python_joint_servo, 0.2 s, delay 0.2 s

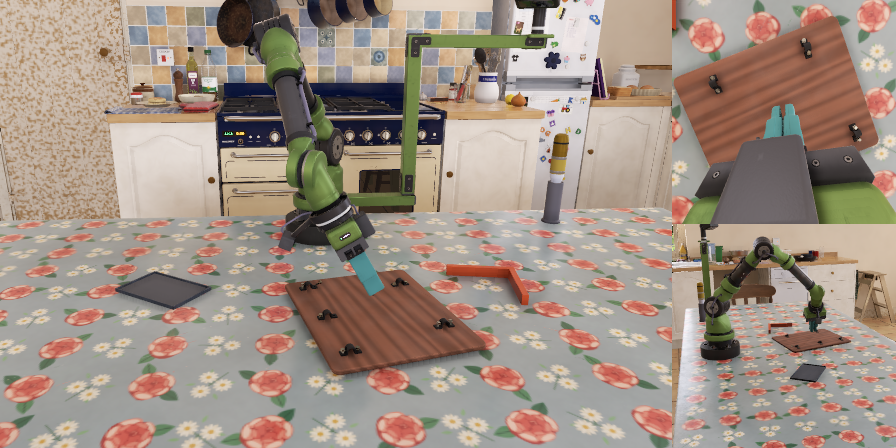R joints 30 38 31 103 3 50 -123, 441 56 63, 7 48 -87, 100 2 9, 6. Camera 1259 -83 433, -95 9 -31, 9 100 1
arm.servo_j([0.527, 0.655, 0.535, 1.794, 0.056, 0.881, -2.144])
arm.gripper.move(0.006)

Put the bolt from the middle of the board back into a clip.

arm.servo_j([0.045, 0.547, 0.175, 1.775, -0.491, 0.917, -1.725])
arm.gripper.move(0.000)
